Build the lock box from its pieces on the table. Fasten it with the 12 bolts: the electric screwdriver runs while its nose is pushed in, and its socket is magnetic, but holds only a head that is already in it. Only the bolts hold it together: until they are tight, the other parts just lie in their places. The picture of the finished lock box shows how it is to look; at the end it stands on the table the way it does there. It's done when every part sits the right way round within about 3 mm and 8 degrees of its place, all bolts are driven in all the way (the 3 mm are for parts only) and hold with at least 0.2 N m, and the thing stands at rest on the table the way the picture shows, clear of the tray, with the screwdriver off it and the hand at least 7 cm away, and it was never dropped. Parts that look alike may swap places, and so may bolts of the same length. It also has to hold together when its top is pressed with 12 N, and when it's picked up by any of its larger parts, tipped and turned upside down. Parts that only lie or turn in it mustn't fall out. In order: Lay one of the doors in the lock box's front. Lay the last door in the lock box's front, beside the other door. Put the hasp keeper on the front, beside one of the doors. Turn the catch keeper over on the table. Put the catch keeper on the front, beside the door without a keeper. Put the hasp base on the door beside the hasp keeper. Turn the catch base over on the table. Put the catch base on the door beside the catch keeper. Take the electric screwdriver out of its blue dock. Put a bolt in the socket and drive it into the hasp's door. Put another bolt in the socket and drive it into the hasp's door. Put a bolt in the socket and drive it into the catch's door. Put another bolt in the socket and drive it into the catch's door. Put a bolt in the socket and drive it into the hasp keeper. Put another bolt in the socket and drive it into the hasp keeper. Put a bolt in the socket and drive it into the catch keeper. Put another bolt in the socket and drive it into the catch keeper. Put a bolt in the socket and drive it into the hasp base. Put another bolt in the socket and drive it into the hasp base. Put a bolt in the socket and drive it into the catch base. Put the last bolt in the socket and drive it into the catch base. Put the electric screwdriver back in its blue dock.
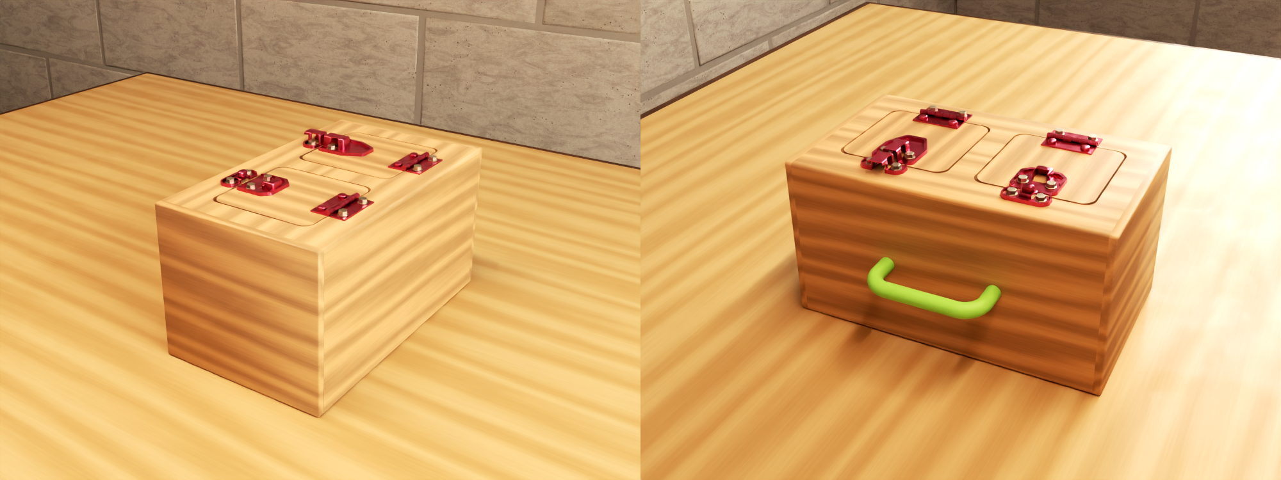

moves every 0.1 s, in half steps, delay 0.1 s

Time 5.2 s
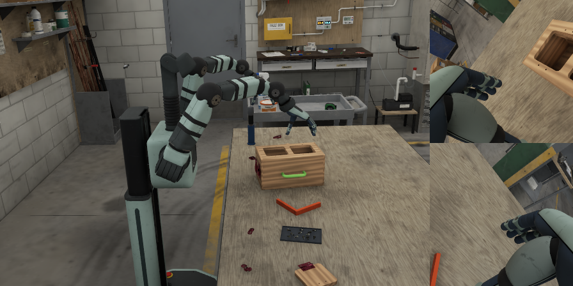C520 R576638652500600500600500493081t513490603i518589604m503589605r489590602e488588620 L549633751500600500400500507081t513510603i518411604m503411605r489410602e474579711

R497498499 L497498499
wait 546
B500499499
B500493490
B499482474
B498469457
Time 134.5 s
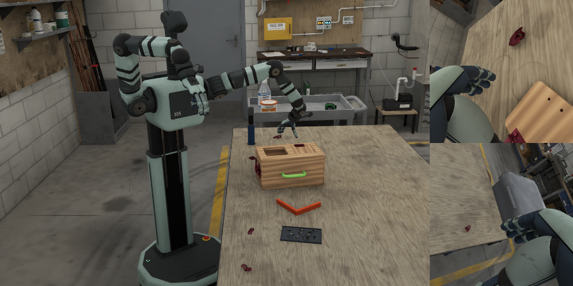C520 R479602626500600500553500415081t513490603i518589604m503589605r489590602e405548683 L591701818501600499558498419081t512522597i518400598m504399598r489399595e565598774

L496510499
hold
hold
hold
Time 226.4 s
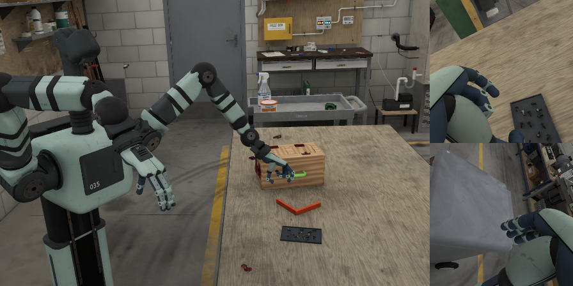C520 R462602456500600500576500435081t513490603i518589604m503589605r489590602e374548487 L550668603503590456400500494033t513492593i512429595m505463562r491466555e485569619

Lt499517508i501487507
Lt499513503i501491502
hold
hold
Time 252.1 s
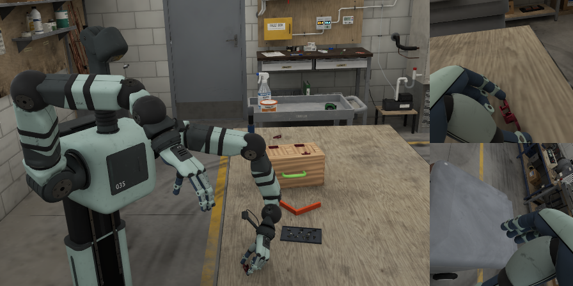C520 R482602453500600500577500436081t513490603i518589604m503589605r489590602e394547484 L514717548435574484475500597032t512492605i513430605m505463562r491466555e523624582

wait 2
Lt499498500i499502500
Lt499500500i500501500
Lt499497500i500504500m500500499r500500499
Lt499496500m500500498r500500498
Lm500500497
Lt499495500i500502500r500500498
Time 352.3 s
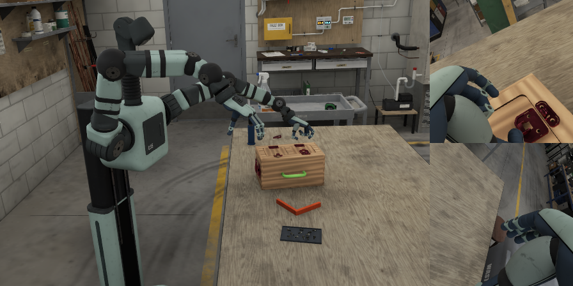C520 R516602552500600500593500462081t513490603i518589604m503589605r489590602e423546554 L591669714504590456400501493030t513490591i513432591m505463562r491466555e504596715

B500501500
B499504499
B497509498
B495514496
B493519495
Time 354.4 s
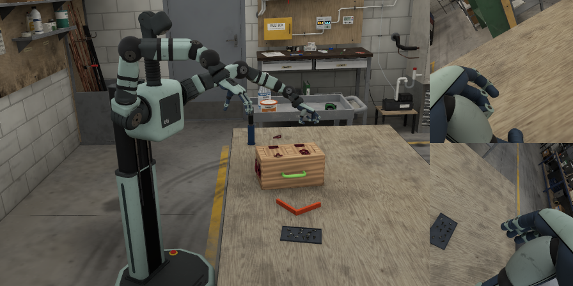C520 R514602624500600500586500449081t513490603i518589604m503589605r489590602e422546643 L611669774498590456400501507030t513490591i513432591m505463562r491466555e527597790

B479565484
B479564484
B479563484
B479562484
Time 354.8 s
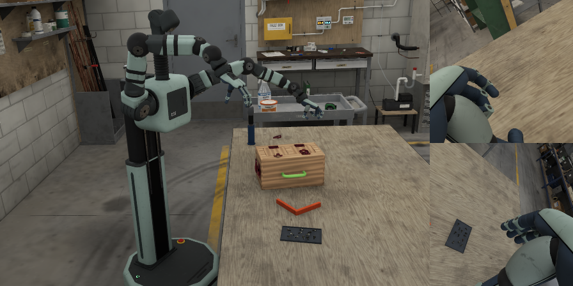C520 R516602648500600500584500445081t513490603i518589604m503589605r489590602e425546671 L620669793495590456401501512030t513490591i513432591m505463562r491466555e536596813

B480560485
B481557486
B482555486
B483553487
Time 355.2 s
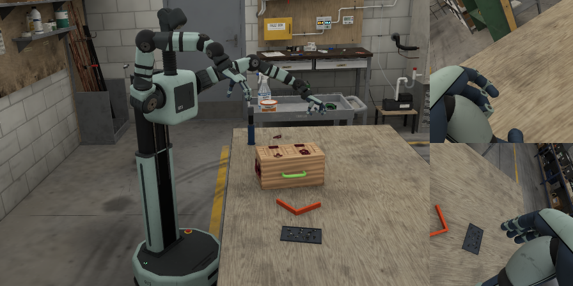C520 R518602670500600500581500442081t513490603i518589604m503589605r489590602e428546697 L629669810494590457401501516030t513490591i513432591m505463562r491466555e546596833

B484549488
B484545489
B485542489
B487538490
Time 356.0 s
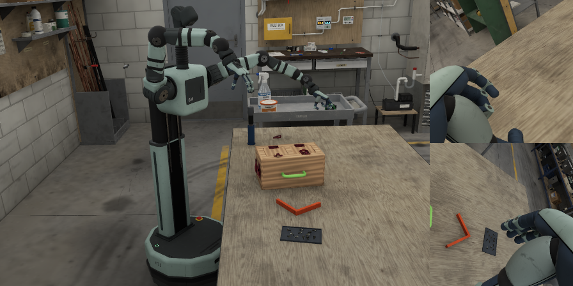C520 R523602699500600500578500437081t513490603i518589604m503589605r489590602e434546729 L642669832491590457402501522030t513490591i513432591m505463562r491466555e560596859

B495514497
B497509498
hold
hold
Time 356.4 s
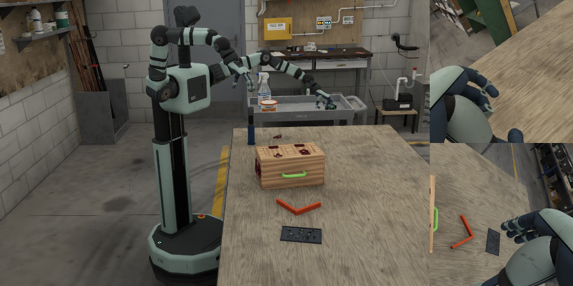C520 R524602704500600500577500436081t513490603i518589604m503589605r489590602e435546734 L644669836491590457403501523030t513490591i513432591m505463562r491466555e561596862

hold
hold
hold
hold
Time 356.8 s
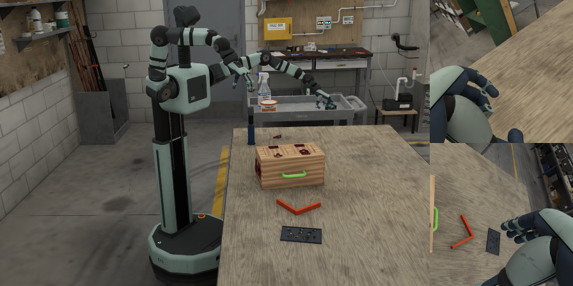C520 R524602703500600500577500436081t513490603i518589604m503589605r489590602e435546734 L644669835491590457403501523030t513490591i513432591m505463562r491466555e561596862

hold
hold
hold
hold
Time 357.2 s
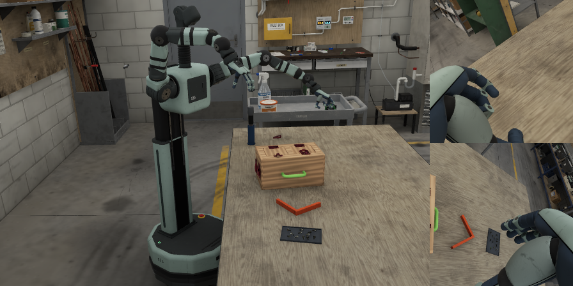C520 R524602704500600500577500436081t513490603i518589604m503589605r489590602e435546734 L644669836491590457403501523030t513490591i513432591m505463562r491466555e561596862

hold
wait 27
Lt500501501i499499502
Lt501504507i499494509
Lt501511512i499485512
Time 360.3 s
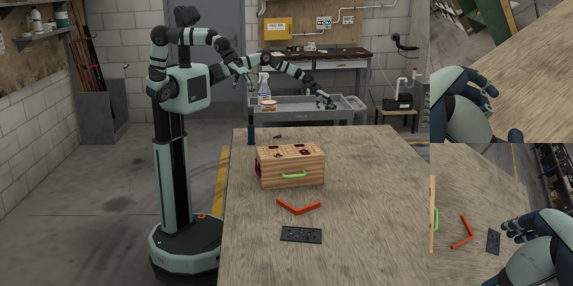C520 R524602704500600500577500436081t513490603i518589604m503589605r489590602e435546734 L644669835491590457403501523030t513490591i513432591m505463562r491466555e561596862

Lt500516511i500485510
Lt498516505i501486503
Lt500510501i501497502
Lt500504500
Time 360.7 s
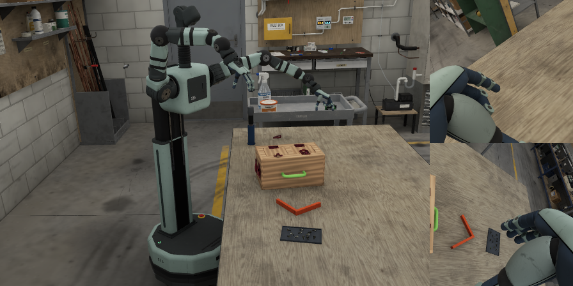C520 R524602704500600500577500436081t513490603i518589604m503589605r489590602e435546734 L644669835491590457403501523057t513508604i512412604m505463562r491466555e561596862

Li500500501
Lt499500500i500498500
hold
hold
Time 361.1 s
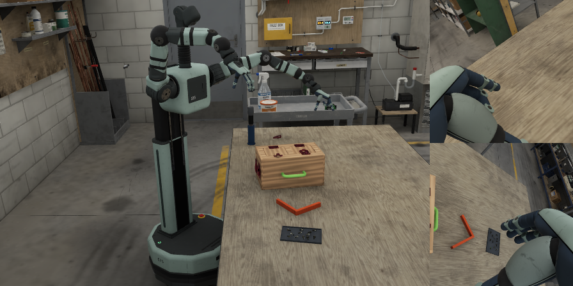C520 R524602704500600500577500436081t513490603i518589604m503589605r489590602e435546734 L644669835491590457403501523059t513510603i513413604m505463562r491466555e561596862

hold
hold
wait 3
L494500502502498499500t500497501i500509502
L490508508504492499500t500494501i500512502
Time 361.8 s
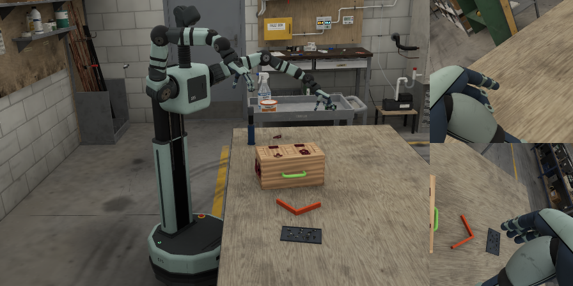C520 R524602704500600500577500436081t513490603i518589604m503589605r489590602e435546734 L644669835491590457403501523060t512510603i513411604m505463562r491466555e561596862

L483518518508482497500t500491501i500514501
L472530530512472498500t500489500i500512500
L463540542516462499500t500489500i500504500
L456550553522452501500t500490500i500504500
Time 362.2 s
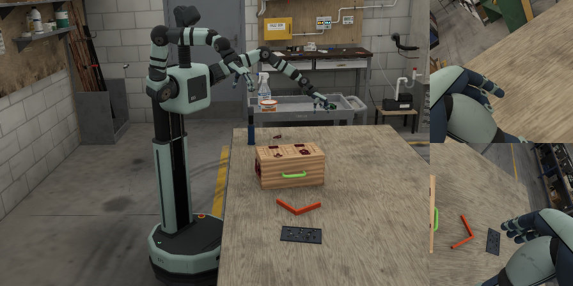C520 R524602704500600500577500436081t513490603i518589604m503589605r489590602e435546734 L640674840498593462400501507041t513499605i513428605m505463562r491466555e560591861

L447556556524446502500t500497500i500506500r500500499
L441554549525444504500t500497500i500508499m500500497r500500497
L434548541524444509500t500497500i500506500
L424542532525444511500t500498500i500497500m500500501r500500501
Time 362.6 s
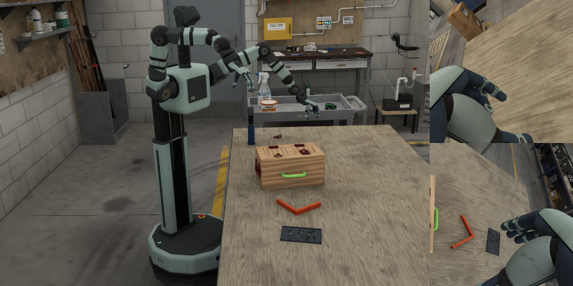C520 R524602704500600500577500436081t513490603i518589604m503589605r489590602e435546734 L628687853507598482407500463030t513492605i513435605m505463560r491466553e559584850

L416538526523444511500
L414536520522444514500
L411536519518444517500
L410538520517442520500
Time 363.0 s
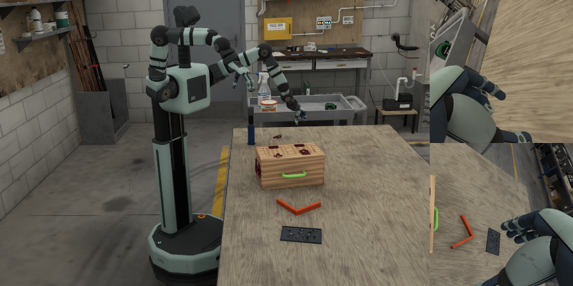C520 R524602703500600500577500436081t513490603i518589604m503589605r489590602e435546734 L610695859501600499429500430031t513491605i513431605m505463562r491466555e560586838

L410540520515444520500
L415538518513448521500
L427534516510456518500
L443532513507466515500
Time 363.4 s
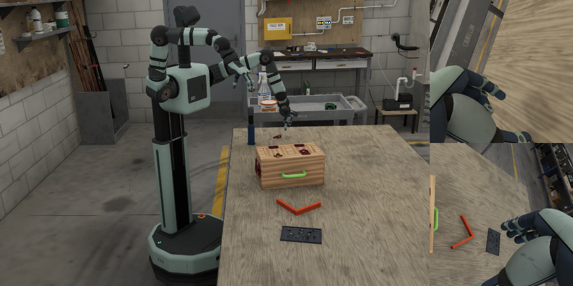C520 R524602704500600500577500436081t513490603i518589604m503589605r489590602e435546734 L593704863486599506460500408031t513491605i513430605m505463562r491466555e562593833

L458526508503476509500
L478516503502488506500
L490510501
L496504501500498500500
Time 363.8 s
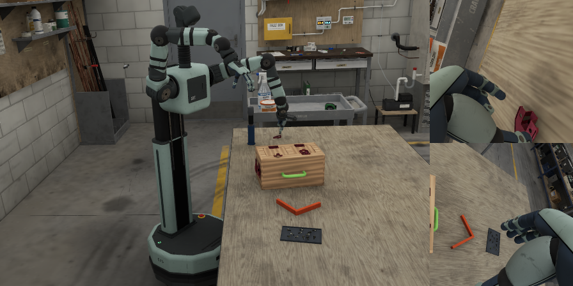C520 R524602704500600500577500436081t513490603i518589604m503589605r489590602e435546734 L587708865481598506470500404031t513491605i513430605m505463562r491466555e563598833

hold
hold
L497498499
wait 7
L498498501501500502500
L498500501503500508500
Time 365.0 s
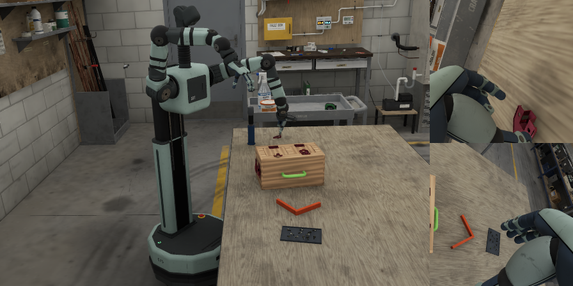C520 R524602704500600500577500436081t513490603i518589604m503589605r489590602e435546734 L587708865481598506471500404031t513491605i513430605m505463562r491466555e563598833

L499502498504500518500
L499506498508500529500
L501512497511500539500
L501516497514500548500
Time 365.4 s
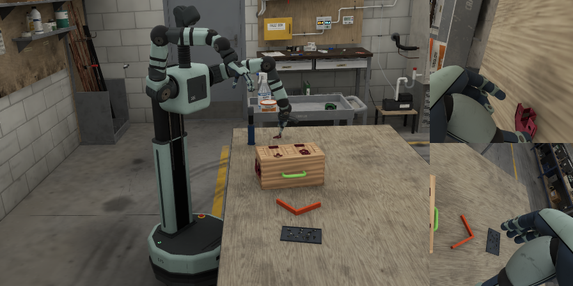C520 R524602704500600500577500436081t513490603i518589604m503589605r489590602e435546734 L587709865469594509471500404031t513491605i513430605m505463562r491466555e563602830

L499518498515500552500
L499520498514498548500
L497518497510498537500
L495516497506500523500
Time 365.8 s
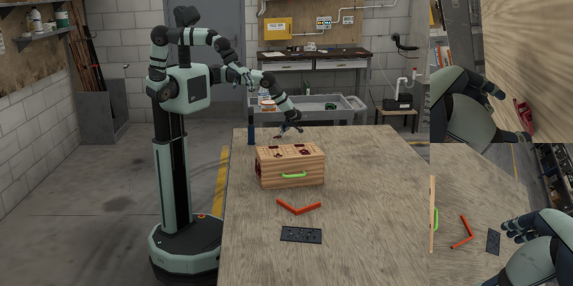C520 R524602703500600500577500436081t513490603i518589604m503589605r489590602e435546734 L587713865438576519472500404031t513491605i513430605m505463562r491466555e561623821

L496512499503500514500
L496506501
L497502499
L497500499
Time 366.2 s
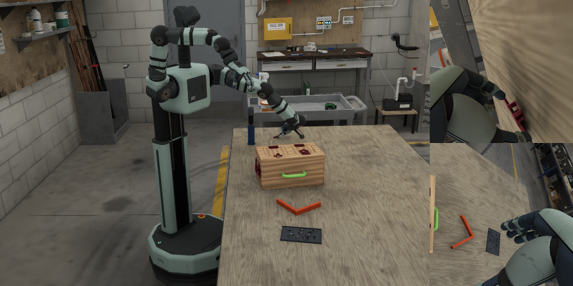C520 R524602704500600500577500436081t513490603i518589604m503589605r489590602e435546734 L586715864429567521472500404031t513491605i513430605m505463562r491466555e558634821

L498500501500500500500t500498500i500503500
L496498501
Lt500496500i500504500m500500498r500500499
Lt500496500i500504500m500500497r500500498
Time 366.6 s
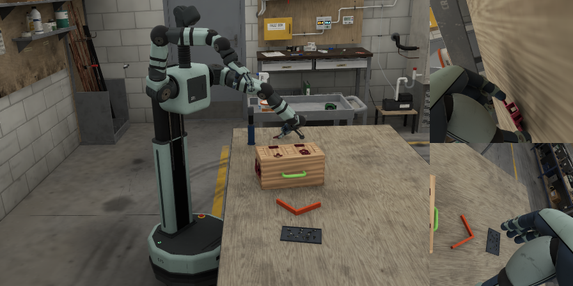C520 R524602703500600500577500436081t513490603i518589604m503589605r489590602e435546734 L586716864428567521472500404029t513490605i513432605m505463562r491466555e558635821

Lt500496500
Lt500496500i500503500m500500498r500500498
Li500503500
Li500504500m500500499
Lt500496500r500500499
Lt500496499
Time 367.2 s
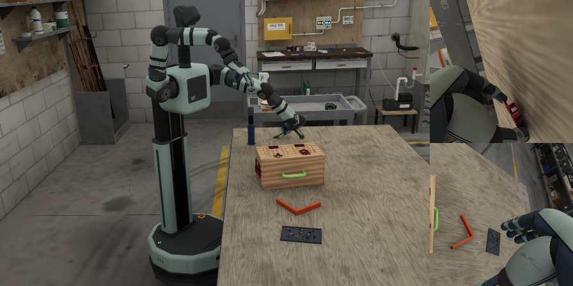C520 R524602704500600500577500436081t513490603i518589604m503589605r489590602e435546734 L586716864429567521472500404024t513486605i513436605m505463559r491466552e558635821

hold
Li500504499
hold
hold
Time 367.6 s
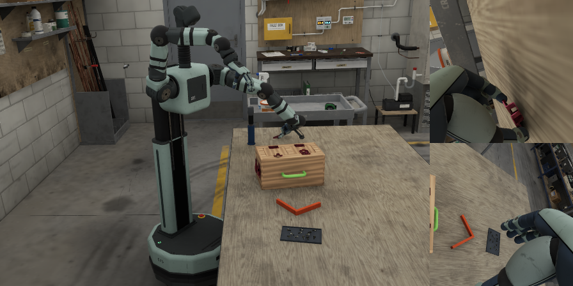C520 R524602704500600500577500436081t513490603i518589604m503589605r489590602e435546734 L586716864429567521472500404024t513486604i512436605m505463558r491466552e558635821

Lt500496500i501504500
hold
hold
L498494501499500498500
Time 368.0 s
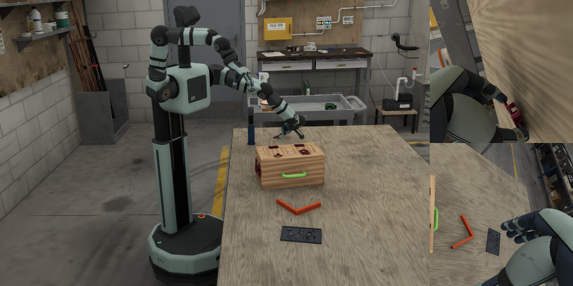C520 R524602704500600500577500436081t513490603i518589604m503589605r489590602e435546734 L586716864429567521472500404024t513486604i513436605m505463558r491466552e558635821

L498492501498500494500
L496486501498500488500
L496478501497500484500
L496472501496500480500
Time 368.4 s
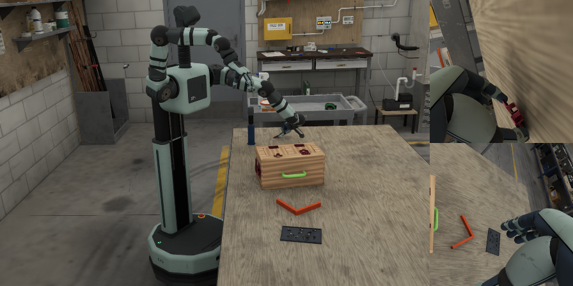C520 R524602704500600500577500436081t513490603i518589604m503589605r489590602e435546734 L586715865431570520472500404024t513486605i513436605m505463558r491466552e559630821

L494468502494500477500
L492470503493498473500
L494474502492494469500
L494482502491492467500
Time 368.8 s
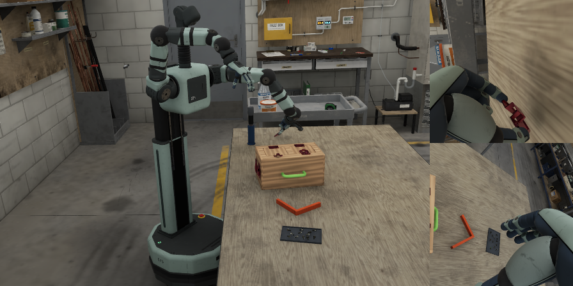C520 R524602703500600500577500436081t513490603i518589604m503589605r489590602e435546734 L586709865444581516472500404024t513486605i513436605m505463558r491466552e562614823

L494488500493488466500
L492492501492486465500
L492494501494486464500
L492494501494484462500
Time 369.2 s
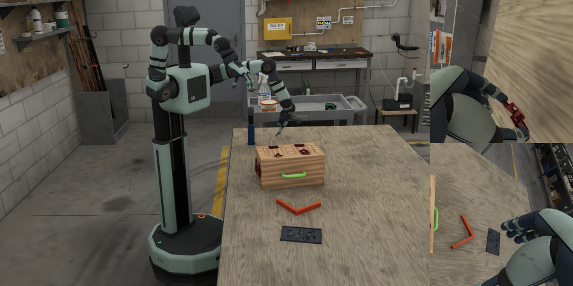C520 R524602704500600500577500436081t513490603i518589604m503589605r489590602e435546734 L586707865468595506482500402024t513486605i513436605m505463558r491466552e563600834

L492496501496484461500
L492498501496486461500
L492498501498486463500
L492496501498484463500
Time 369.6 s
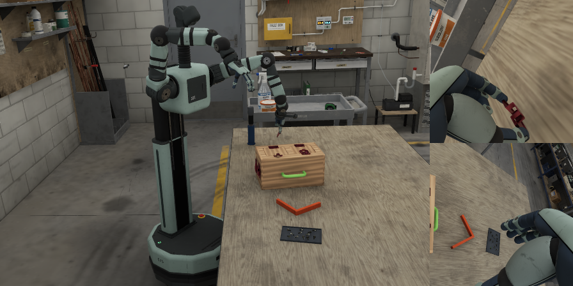C520 R524602704500600500577500436081t513490603i518589604m503589605r489590602e435546734 L585707864496600500493500400024t513486605i513436605m505463558r491466552e563595840

L492498501500486462500
L492498501500486462500
L491498499502484461500
L491500499502484463500
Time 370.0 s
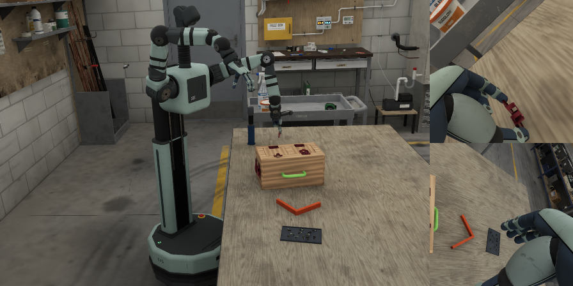C520 R524602704500600500577500436081t513490603i518589604m503589605r489590602e435546734 L585707865523597500504500400024t513486605i513436605m505463558r491466552e563596840

L491500499504486463500t501496499
L491500499504486463500
L491500499506484462500
L493500498505486465500
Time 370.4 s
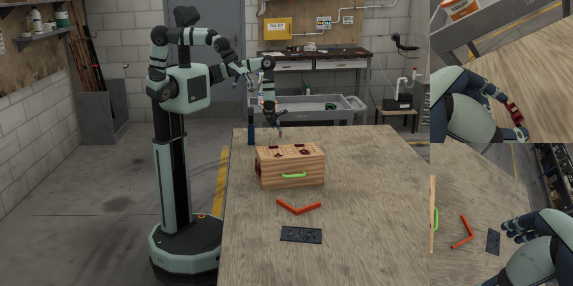C520 R524602704500600500577500436081t513490603i518589604m503589605r489590602e435546734 L585707864548587507515500401023t513486604i513436605m505463558r491466552e564603833

L495500497505488471500t500496500
L496500499505490477500
L496500499503494484500
L496504499501498491500
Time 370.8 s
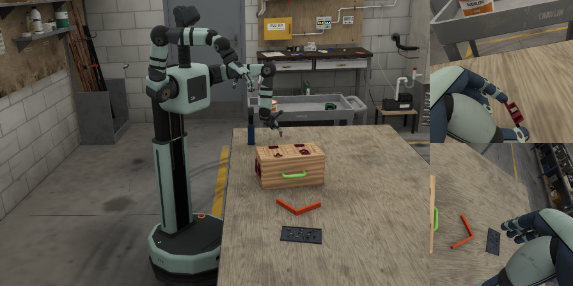C520 R524602703500600500577500436081t513490603i518589604m503589605r489590602e435546734 L584707864563577514522500403023t513486604i513436605m505463558r491466552e563609828

L496512501501498497500
L493514498
L489510497
L484508497
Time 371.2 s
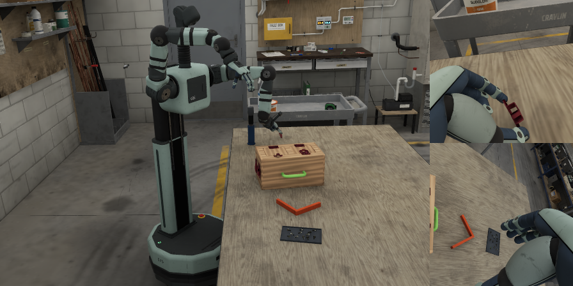C520 R524602704500600500577500436081t513490603i518589604m503589605r489590602e435546734 L584709864565574516524500403023t513486604i513436605m505463558r491466552e563613826

L482508496
L482510496
L484510497
L487510498
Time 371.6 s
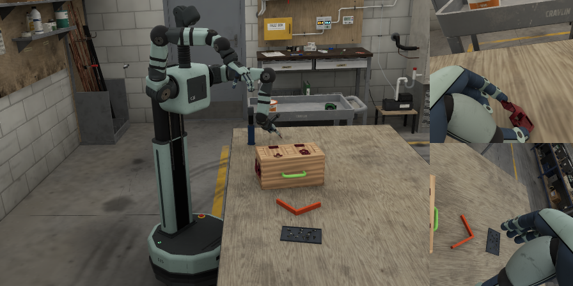C520 R524602703500600500577500436081t513490603i518589604m503589605r489590602e435546734 L580711863565574516524500403023t513486604i513436605m505463558r491466552e562616824

L489510497
L489512497
L489514499
L491516499
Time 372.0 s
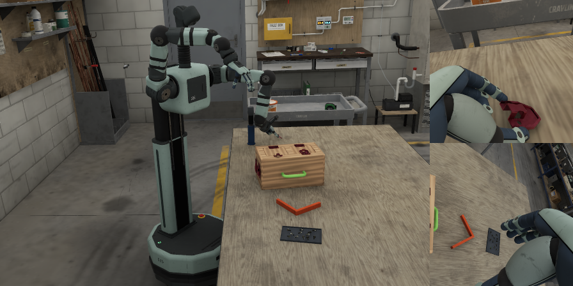C520 R524602703500600500577500436081t513490603i518589604m503589605r489590602e435546734 L578714863565574516524500403023t513486604i513436605m505463558r491466552e562619822

L493516498
L496510499
L498504501
L498500501
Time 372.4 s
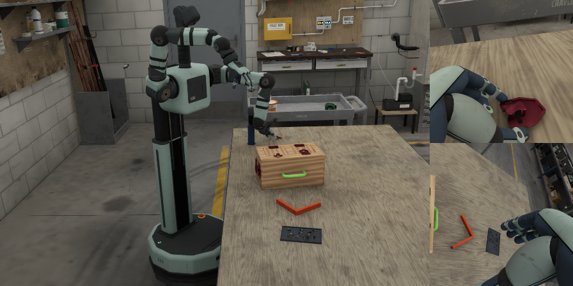C520 R524602703500600500577500436081t513490603i518589604m503589605r489590602e435546734 L577717862565574516524500403023t513486604i513436605m505463558r491466552e561622822

hold
hold
hold
Lt500498500i500502500
Lt500499500i500501500
